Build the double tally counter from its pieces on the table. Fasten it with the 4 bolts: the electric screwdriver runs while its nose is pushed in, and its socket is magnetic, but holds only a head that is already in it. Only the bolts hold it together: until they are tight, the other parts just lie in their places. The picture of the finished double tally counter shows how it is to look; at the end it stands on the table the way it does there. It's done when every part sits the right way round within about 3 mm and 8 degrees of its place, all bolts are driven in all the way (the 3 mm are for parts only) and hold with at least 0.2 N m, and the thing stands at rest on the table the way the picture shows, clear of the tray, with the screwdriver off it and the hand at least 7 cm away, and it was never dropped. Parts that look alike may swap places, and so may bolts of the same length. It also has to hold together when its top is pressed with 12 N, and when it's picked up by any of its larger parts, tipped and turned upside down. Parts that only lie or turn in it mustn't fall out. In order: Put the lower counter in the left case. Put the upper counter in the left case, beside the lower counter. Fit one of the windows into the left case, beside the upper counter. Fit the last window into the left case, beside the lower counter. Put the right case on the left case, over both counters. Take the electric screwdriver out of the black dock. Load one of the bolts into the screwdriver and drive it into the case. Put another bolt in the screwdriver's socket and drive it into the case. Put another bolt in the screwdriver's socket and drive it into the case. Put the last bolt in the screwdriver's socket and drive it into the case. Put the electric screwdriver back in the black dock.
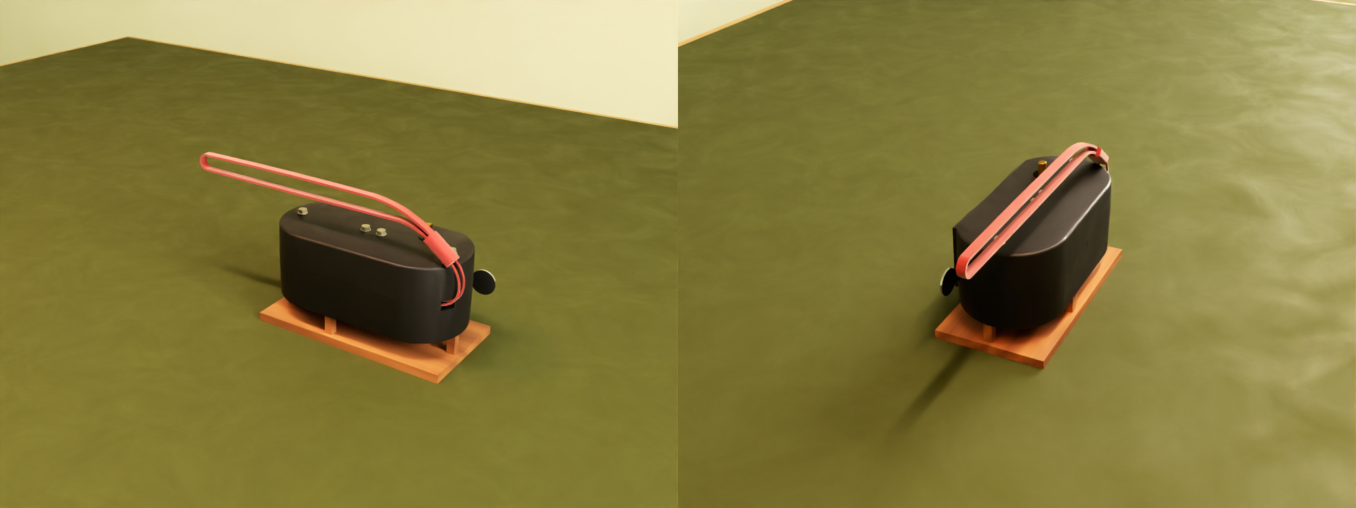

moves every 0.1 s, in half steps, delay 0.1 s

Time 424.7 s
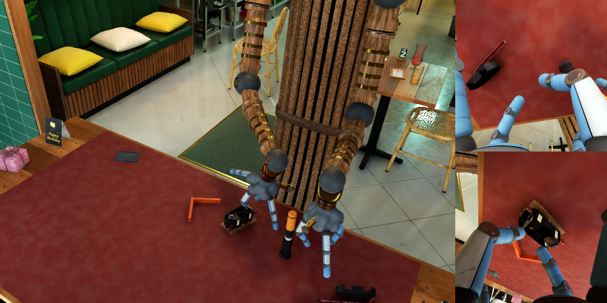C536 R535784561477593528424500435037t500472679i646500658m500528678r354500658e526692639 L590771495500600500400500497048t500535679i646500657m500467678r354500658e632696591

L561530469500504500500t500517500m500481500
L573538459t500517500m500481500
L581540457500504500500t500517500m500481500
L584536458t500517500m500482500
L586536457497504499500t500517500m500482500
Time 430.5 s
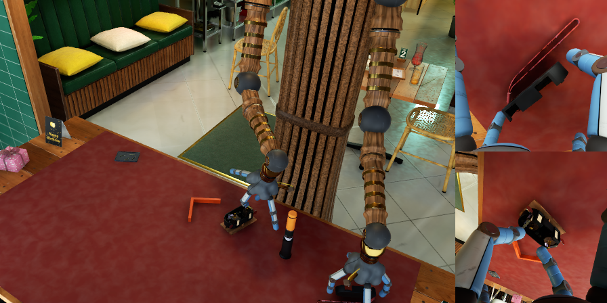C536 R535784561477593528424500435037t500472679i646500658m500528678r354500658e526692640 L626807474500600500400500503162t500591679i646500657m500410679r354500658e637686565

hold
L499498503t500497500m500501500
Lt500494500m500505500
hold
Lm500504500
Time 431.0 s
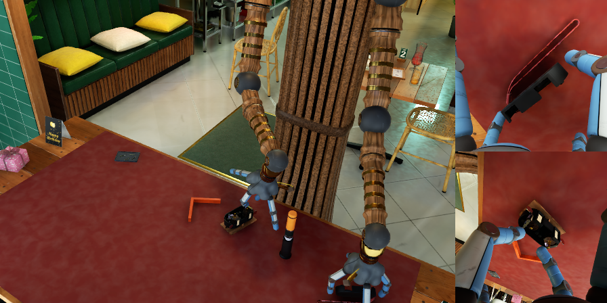C536 R535784561477593528424500435037t500472679i646500658m500528678r354500658e526692640 L626807474500600500400500503155t500587679i646500657m500412679r354500658e637686565

Lt500501500m500502500
Lt500498500i497500502m500507500r502500502
Lt500493500i493500506m500513500r507500506
Lt500499500i500500499m500499500r501500501
Li503500497m500501500r498500498
Lt500499500
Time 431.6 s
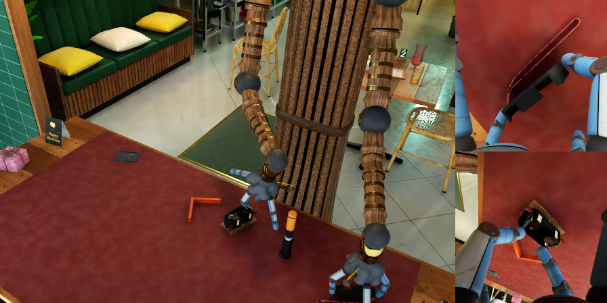C536 R535784561477593528424500435037t500472679i646500658m500528678r354500658e526692640 L626807474500600500400500503143t500582679i642500660m500420679r357500660e637686565

Lt500496500m500500499
Lt500497500i501500500m500503500
Lt500495500i497500503m500509500r500500499
Lt500492500i492500506m500514500r504500504
Lt500490499i492500506m500515499r507500506
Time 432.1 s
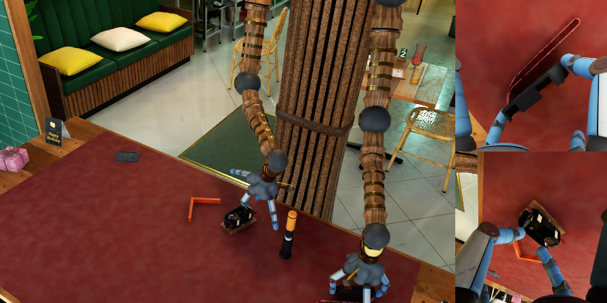C536 R535784561477593528424500435037t500472679i646500658m500528678r354500658e526692640 L626807474500600500400500503136t500579679i644500659m500424679r359500662e637686565

Li492500506m500513499r508500506
Lt500489499i492500506m500515499r507500505
Li492500505r506500504
Li492500505r506500504
Li492500505r506500504
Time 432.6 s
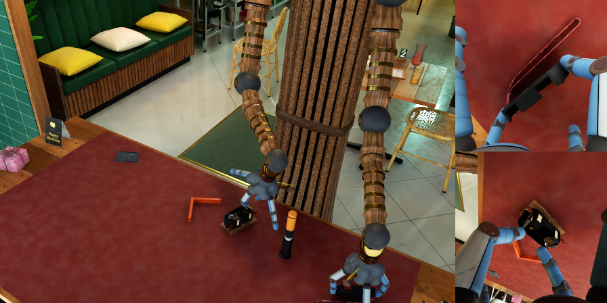C536 R535784561477593528424500435037t500472679i646500658m500528678r354500658e526692640 L626807474500600500400500503134t500578679i631500669m500425679r369500669e637686565

Li492500505r506500503
Li492500504
Li491500504r503500501
Li493500503r505500503
Lr506500503
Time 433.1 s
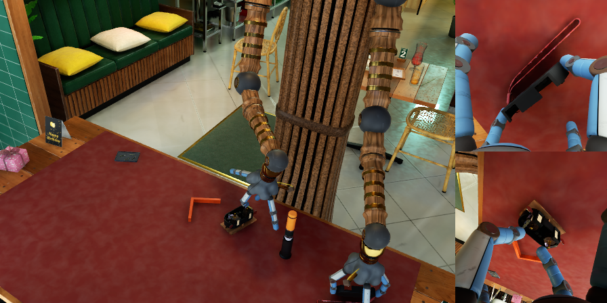C536 R535784561477593528424500435037t500472679i646500658m500528678r354500658e526692640 L626807474500600500400500503134t500578679i618500675m500425679r377500673e637686565

hold
hold
Lr503500501
hold
hold
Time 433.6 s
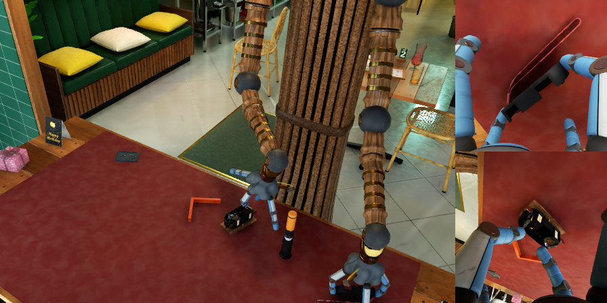C536 R535784561477593528424500435037t500472679i646500658m500528678r354500658e526692640 L626807474500600500400500503134t500578679i616500676m500425679r384500677e637686565

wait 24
Rt500495500m500505500 L499492503
Rt500489500m500511500 L500484504
Rt500485500m500516500 L497470506500502500500
Rt500483500m500518500 L489450504501506502500
Rt500485500m500516500 L469440502500514504500
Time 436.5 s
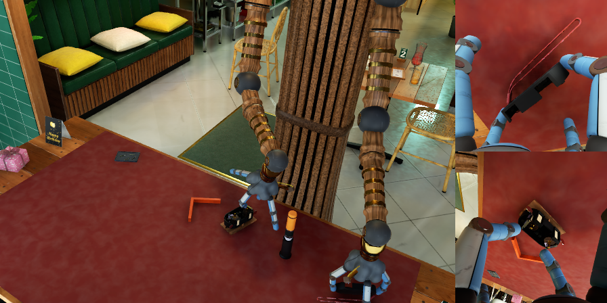C536 R535784561477593528424500435062t500459679i646500658m500540678r354500658e526692640 L625803475500600500400500505134t500578679i616500676m500425679r385500677e637687568

L440446505499524510500
R498498504499498498500 L417454505499534514500
R495496503498494497500 L403460501500540516500e489490481
R488490503497488490500 L397462498501544518500
R476484503494478485500 L398466500502544520500
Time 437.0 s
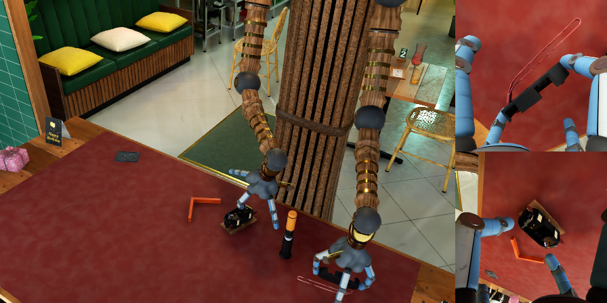C536 R535783561478594526426501433087t500446679i646500658m500553678r354500658e526692641 L605790475489599501406489533134t500578679i616500676m500425679r385500677e635689572

R465480504490468478500 L398466504502544520500
R456476505485458474500 L397464507499544519500
R450472506482450473500 L399470513498544520500
R447472505479448473500 L399480525498542520500
R449472504478448474500 L398490536496540521500
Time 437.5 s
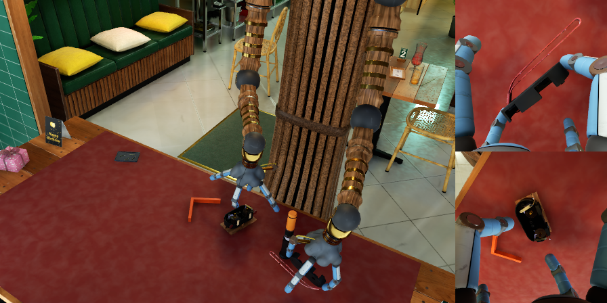C536 R524777560495600508457505410087t500446679i646500658m500553678r354500658e527697657 L577782477474596509431475568134t500578679i616500676m500425679r385500677e629685566

R449472504475448477500 L399494545496536521500
R447472505473448478500 L402498550493534520500
R445470505472448479500 L401502553492534521500
R442470504470448480500 L402502555490536522500
R442470504467448483500 L407494559486538524500
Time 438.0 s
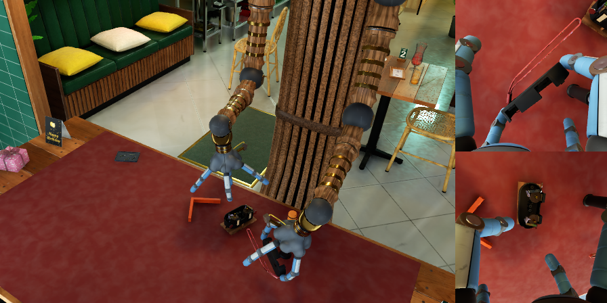C536 R511769560519597486506485401087t500446679i646500658m500553678r354500658e532699669 L549782489462591515464471588134t500578679i616500676m500425679r385500677e623685568

R444470503464450486500 L417488567481540527500
R447470505462452490500 L429484576475544533500
R448472507458454492500 L441482581473546537500
R446474506455456491500 L445482581471546538500
R444474503454456492500 L444484579469546539500
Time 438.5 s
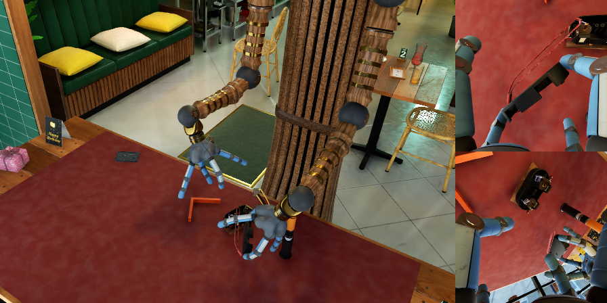C536 R496761560541585466544449427087t500446679i646500658m500553678r354500658e529699670 L528778509444581516509487599134t500578679i616500676m500425679r385500677e623691580

R444476500454456492500 L443486577469546539500
R446478499453458495500e431490485 L445488576469546539500
R449476500451462496500 L445490581468546537500
R463482496452468498500 L448492581472544535500
R495504480461476500500 L458490571476538530500
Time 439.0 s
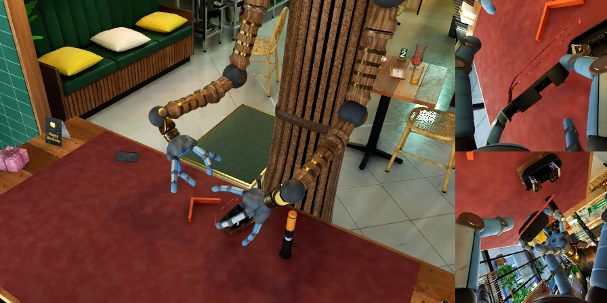C536 R482754559562563452561424478088t500446679i646500658m500553678r354500658e514697667 L512774531427564523549526583134t500578679i616500676m500425679r385500677e626695591

R526526466475486501500 L472488551482528525500
R547540458489494502500 L483492533489518516500
R553544460 L492496518494510510500
R550540466 L498498508
R542532473
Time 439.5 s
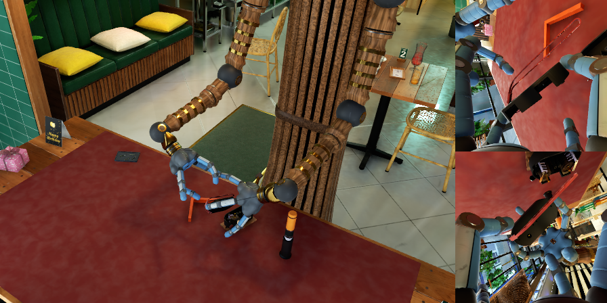C536 R490762549567554449562422498088t500446679i646500658m500553678r354500658e508695662 L505773541423556530559545567134t500578679i616500676m500425679r385500677e625695593

R529520483500502500500 L501498502500500500500
R517512490 L503498501
hold
hold
hold
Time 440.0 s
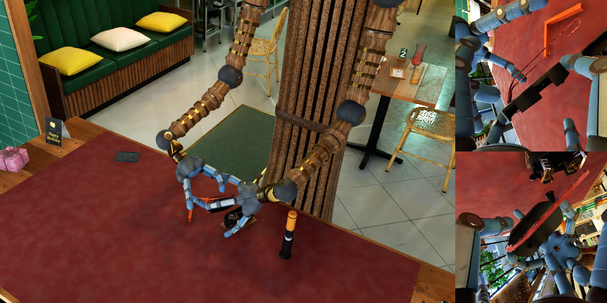C536 R495766545566554449562422497088t500446679i646500658m500553678r354500658e509695660 L505773541423555530559545567134t500578679i616500676m500425679r385500677e625695593

hold
hold
hold
hold
hold
hold
Lm501515499
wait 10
Lm500515498
hold
Lt500489500
hold
hold
hold
Lm499515499
hold
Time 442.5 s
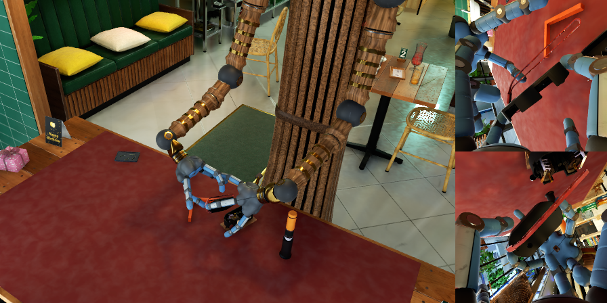C536 R495767545566554449562422497088t500446679i646500658m500553678r354500658e509695660 L505773541423555530559545567134t500578679i616500676m500425678r385500677e625695593

hold
Lm501514499
hold
hold
hold
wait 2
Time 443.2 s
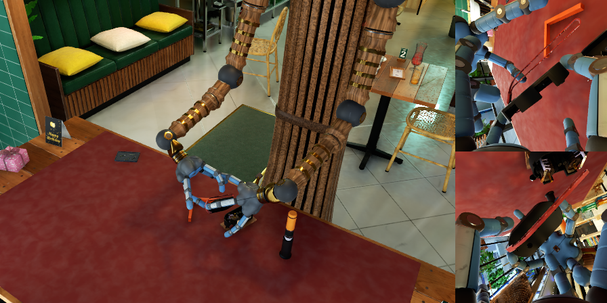C536 R495767545566554449562422497088t500446679i646500658m500553678r354500658e509695660 L505773541423555530559545567134t500578679i616500676m500425678r385500677e625695593

hold
hold
hold
hold
hold
hold
Lm500515499
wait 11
R508504498
R515510494499500498500
R522516490
R524518486499498498500
R523512489
R515506494
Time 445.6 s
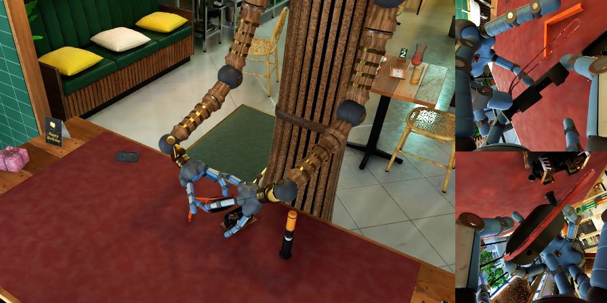C536 R499770543568553449561421498088t500446679i646500658m500553678r354500658e508694658 L505773541423556530559545567134t500578679i616500676m500425678r385500677e625695593

R512502497
R509500499
hold
R503500501
hold
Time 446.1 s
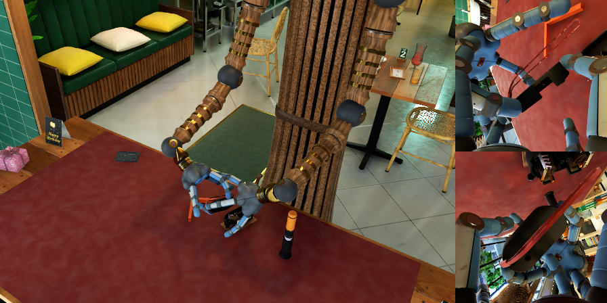C536 R501771541568553449561421498088t500446679i646500658m500553678r354500658e509694657 L505773541423555530559545567134t500578679i616500676m500425678r385500677e625695593

hold
R503498501t500502500m500499500
Rt500505500m500496500
hold
Rt500505500m500496500
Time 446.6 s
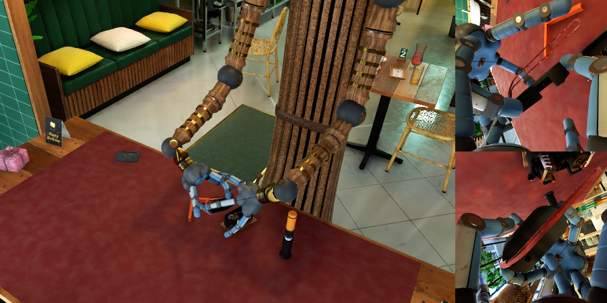C536 R502772541568553449561421498082t500450679i646500658m500551678r354500658e509694657 L505773541423555530559545567134t500578679i616500676m500425678r385500677e625695593

Rt500505500m500496500
hold
Rt500504500m500496500
Rt500504500m500496500
Rt500504500
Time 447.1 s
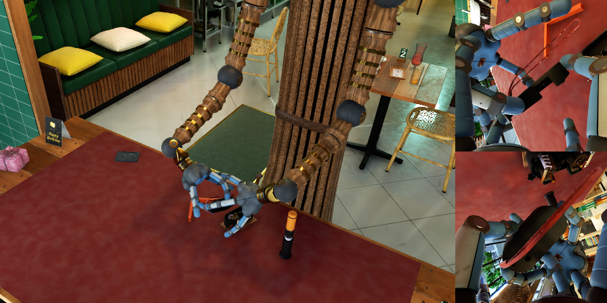C536 R502772541568553449561421498070t500457679i646500658m500546678r354500658e509694657 L505773541423555530559545568134t500578679i616500676m500425678r385500677e625695593

Rt500504500m500496500
Rt500499500
Rm500496501 L501498502
Rt500504499m500496499
Rt500515495i495500504m500483494r503500503
Rt500523490i493500506m500472486r507500506
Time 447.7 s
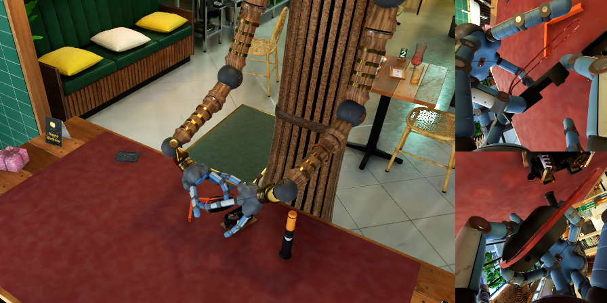C536 R502772541568553449561421498063t500458679i646500658m500541679r354500658e509694657 L505773541423555530559545568134t500578679i616500676m500425678r385500677e624695593

Rt500525488i492500506m500467483r508500506
Rt500525489i492500506m500467483r508500506
Rt500524489i492500506r508500506 Lm499514499
Ri492500505m500467484r508500505
Ri492500505r508500505
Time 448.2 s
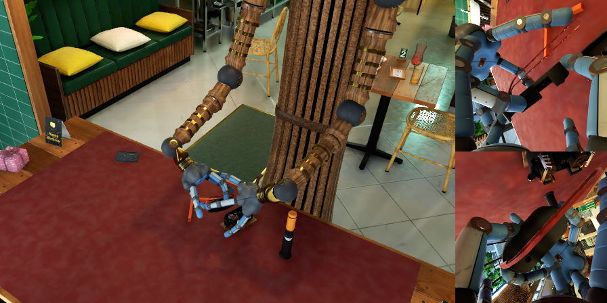C536 R502772541568553449561421498060t500461678i634500667m500540678r366500667e509694657 L505773541423555530559545567134t500578679i616500676m500425678r385500677e625695593

Ri492500505r508500505
Ri492500505r508500505
Ri491500505r509500505
Ri492500504
Rr504500502
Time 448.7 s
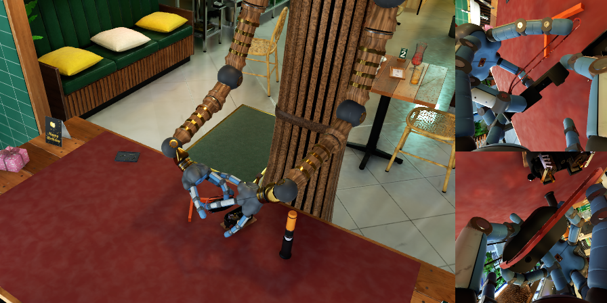C536 R502772541568553449561421498060t500461678i621500675m500540678r379500675e509694657 L505773541423555530559545567134t500578679i616500676m500425678r385500677e625695593

Ri496500502r504500501
Rr503500501
Rr503500501
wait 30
Lm498515500
hold
hold
Lm499515499
hold
hold
hold
hold
Lt500495500m500508500
Lt500501500m500500501
Lm500499500
Lt500501500m500498500
Rm501467484 Lt500502501m500498500
Lt500503501i502500499m500497500r498500499
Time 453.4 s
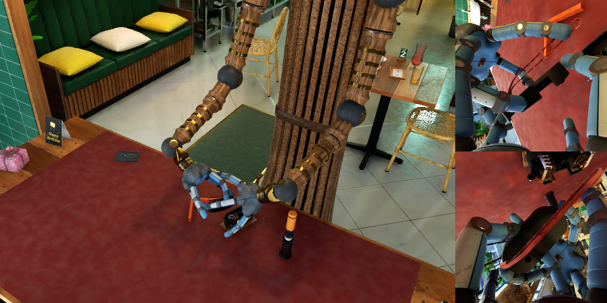C536 R502772541568553449561421498060t500461678i616500677m500540678r384500677e509694657 L505773541423555530559545568138t500580679i616500676m500423679r385500677e625695593

Lt500510501i513500494m500491500r486500493
Rm500467484 Lt500511500i517500491m500488500r480500489
Lt500508499i520500488r481500488
Li516500489r485500489
Rm499467484 L507494500t500500499i512500491r489500491
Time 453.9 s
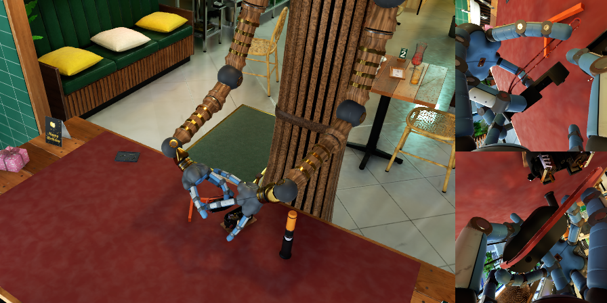C536 R502772541568553449561421498060t500461678i616500677m500540678r384500677e509694657 L505773541423555530559545567161t500592680i632500668m500412679r367500668e624695593

L516490495t500498500i508500494r492500494
L531480489498502501500t500497500r495500496
L547470482497504499500t500498500
L561464478495506496500i501500499
L571462479491510493500
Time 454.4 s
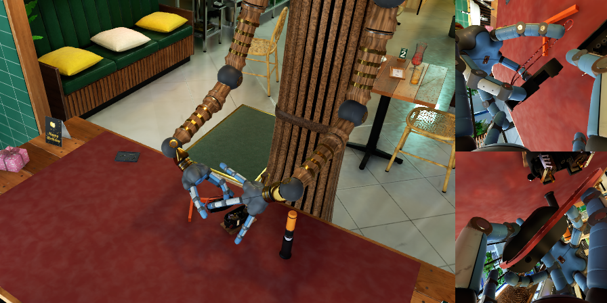C536 R502772541568553449561421498060t500461678i616500677m499540678r384500677e509694657 L511769539423556531559546566160t500590679i644500659m500410679r354500658e627696595

R504500502504502502500 L582464482487516489500
R507500505507504505500 L589466482482524485500
R513504511516506507500m501467484 L597472487479530480500
R520508518528510512500 L603478490475534477500
R529512525538514517500 L607480493472536477500
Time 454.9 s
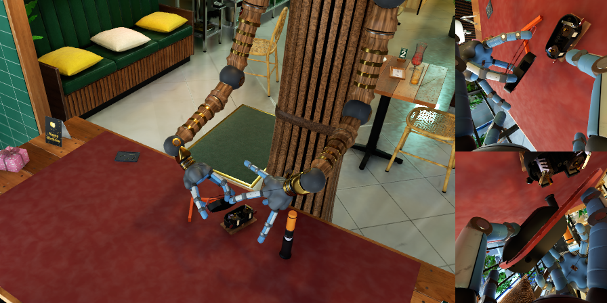C536 R503772542565558451563423491060t500461678i616500677m500540678r384500677e511695659 L534760534436569533575546548160t500590679i644500659m500410679r354500658e633698599

R536516530547516521500m500467484 L608476495471536475500
R541518534554518524500 L610474494471536475500
R541518534556520525500 L611478491472536472500
R540520532558520524500m499467484 L608482490472536472500
R539524531558520524500 L604482488470536473500
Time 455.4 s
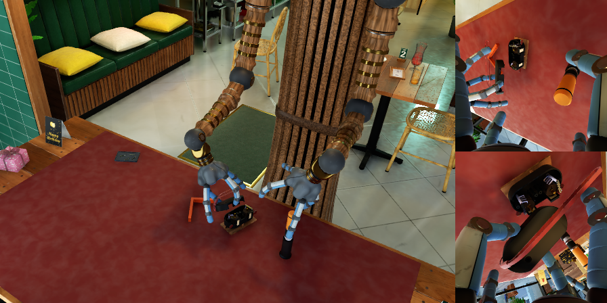C536 R511778551544586475570449450060t500461678i616500677m500540678r385500677e522698663 L565755531463589527593536508160t500590679i644500659m500410679r354500658e636699606

R538526529556520525500t500524489 L603482490470536473500
R536526530553518522500 L605480494473536474500
R527526526539512519500m501467484 L597482496474534476500
R514532515522506510500 L584484497478528478500
R507532508 L564486499483520482500
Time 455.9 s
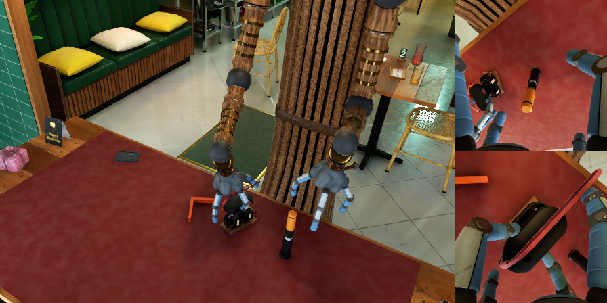C536 R520786560524596514565495424060t500461678i616500677m499540678r385500677e518694651 L594750527490599509595512470160t500590679i644500659m500410679r354500658e639700617

R502524503503500501500 L542492501488514488500
R501516502 L522498501493508492500
R501508497 L507498500
R500506500
R501502502
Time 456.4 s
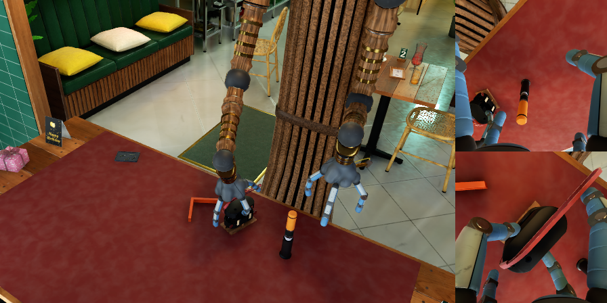C536 R521793561523596519564500423060t500461678i616500677m500540678r385500677e516693646 L605748527500600500591501459160t500590679i644500659m500410679r354500658e640700622

hold
hold
R499500503
hold
hold
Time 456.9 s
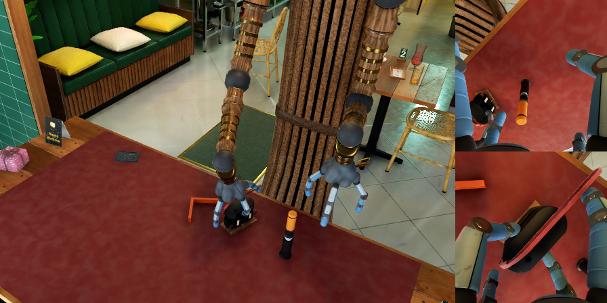C536 R521794561523596519564500423060t500461678i616500677m500540678r385500677e516693646 L605748527500600500591500459160t500590679i644500659m500410679r354500658e640700622

hold
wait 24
Rm499468485
hold
hold
Rm501467484
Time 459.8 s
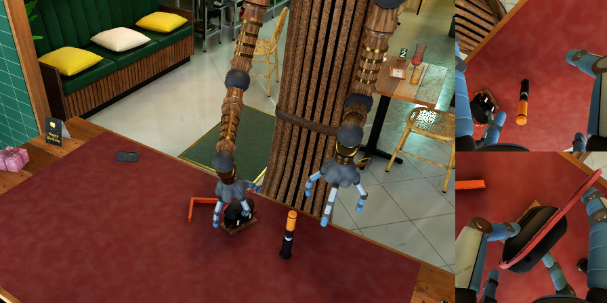C536 R521794561523596519564500423060t500461678i616500677m499540678r385500677e516693646 L605748526500600500591500459160t500590679i644500659m500410679r354500658e640700622

hold
hold
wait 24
Rm501468485
hold
hold
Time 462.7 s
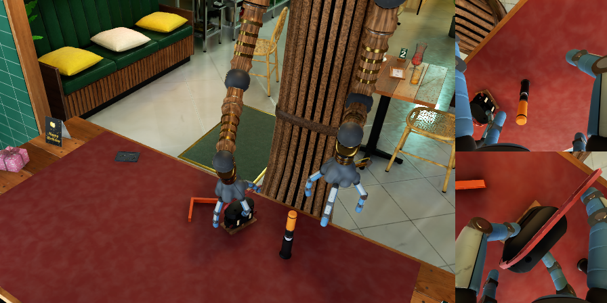C536 R521794561523596519564500423060t500461678i616500677m500540678r385500677e516693646 L605748526500600500591500459160t500590679i644500659m500410679r354500658e640700622

Rt500524489
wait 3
Rm500467484
hold
R502498503
R502498503499500498500
hold
R499500503
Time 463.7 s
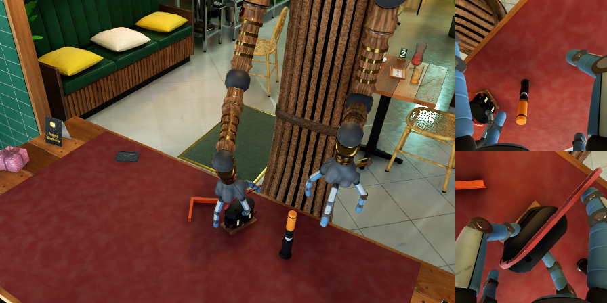C536 R521794561523596518564499423060t500461678i616500677m500540678r385500677e516693647 L605748526500600500591500459160t500590679i644500659m500410679r354500658e640700622

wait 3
R501498502
hold
R501498502499500498500
hold
hold
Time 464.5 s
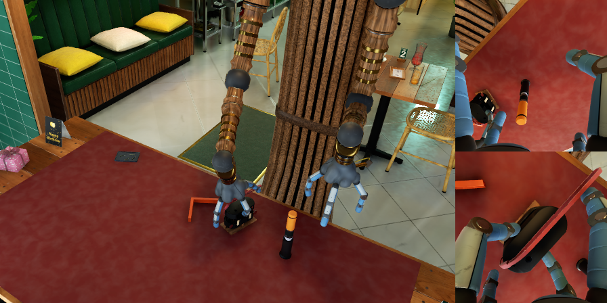C536 R521794561524595518564498424060t500461678i616500677m500540678r385500677e516693647 L605748526500600500591500459160t500590679i644500659m500410679r354500658e640700622

R501500502
R501502502
R499502503
R499502503
hold
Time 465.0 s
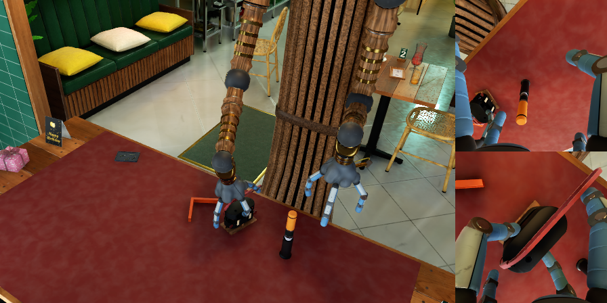C536 R521794561524595518564498424060t500461678i616500677m500540678r385500677e516693646 L605748526500600500591500459160t500590679i644500659m500410679r354500658e640700622

R500500500
R500500500
R501500502
hold
R499500503
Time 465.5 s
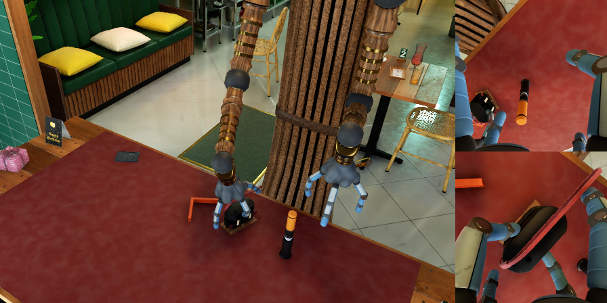C536 R521795561524595518564498423060t500461678i616500677m500540678r385500677e516693646 L605748526500600500591500459160t500590679i644500659m500410679r354500658e640700622

hold
R499500503
hold
R501502502
R502502503
R500502504
